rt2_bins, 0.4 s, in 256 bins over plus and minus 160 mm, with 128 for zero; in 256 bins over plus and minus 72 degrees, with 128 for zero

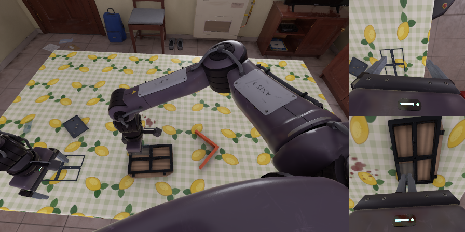R 442 14 57, 0 0 -100, -96 29 0, 5. L 402 299 130, 0 0 -100, -87 50 0, 110. Base. Head -20 55. Camera 124 -23 707, 54 -20 -82, -34 -94 0

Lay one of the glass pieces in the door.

0 128 129 124 128 125 128 245 128 128 128 128 128 128 0 128 128 128 128 128
